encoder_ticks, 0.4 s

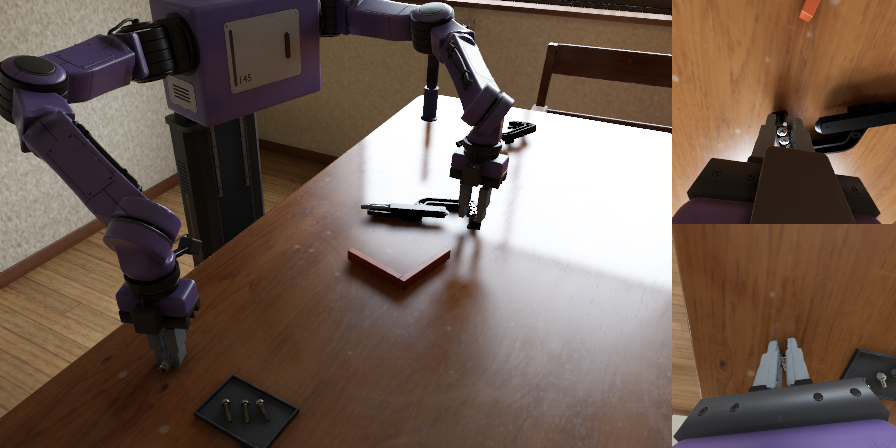R joints 104 67 56 73 -53 -85 81, 527 -515 14, 0 0 -100, 81 59 0, 13. L joints 92 14 74 55 -51 -93 -8, 627 94 33, 0 -1 -100, -97 -24 1, 24. Torso joints 651. Camera 1121 -757 600, -61 59 -53, 70 71 -1
3228,2806,2688,2879,1439,1078,2971,13,3090,2202,2887,2674,1467,992,1955,24,651

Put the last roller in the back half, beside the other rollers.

3286,2808,2701,2906,1503,962,2905,0,3101,2211,2896,2678,1492,976,1953,18,651
